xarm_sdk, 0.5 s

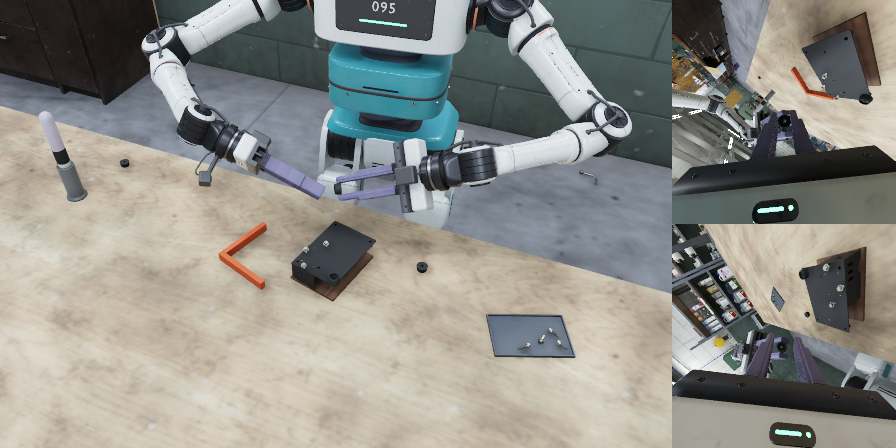R 461 -46 198, 0 91 -41, -64 -31 -70, 36. L 437 5 198, 1 -91 -41, 63 32 -71, 23. Base. Camera 1271 244 918, -70 -22 -68, -29 96 -1
right.set_servo_cartesian([460.6, -45.7, 198.3, -120.1, 35.5, -18.6])
right.set_gripper_position(239)
left.set_servo_cartesian([437.3, 5.0, 198.4, -119.9, 35.2, 162.2])
left.set_gripper_position(150)
base.move(0.0, 0.0, 0.0)

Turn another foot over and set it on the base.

right.set_servo_cartesian([457.6, -35.9, 198.5, -120.0, 35.4, -18.6])
left.set_servo_cartesian([437.2, 5.6, 198.4, -120.0, 35.3, 162.1])
left.set_gripper_position(2)
